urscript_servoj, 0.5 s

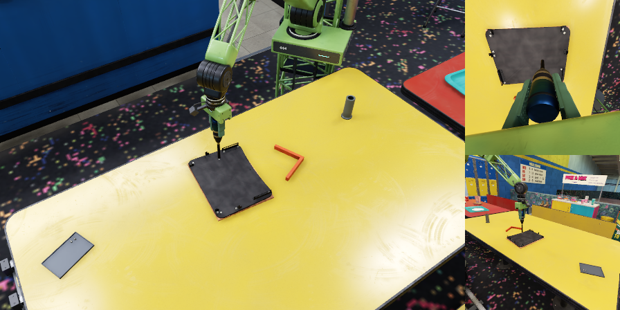R joints 5 43 88 0 47 24, 948 -71 975, 3 0 -100, -48 -88 -1, 36. Torso joints 630. Base. Camera 1867 404 1971, -62 -28 -73, -39 92 -3
servoj([0.0795, 0.7522, 1.5325, -0.0007, 0.8234, 0.4201])
rq_move(167)
set_torso([0.630])
set_base([0.000, 0.000, 0.0000])

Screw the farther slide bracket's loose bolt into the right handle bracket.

servoj([0.1643, 0.7463, 1.6099, -0.0032, 0.7760, 0.5486])
rq_move(192)
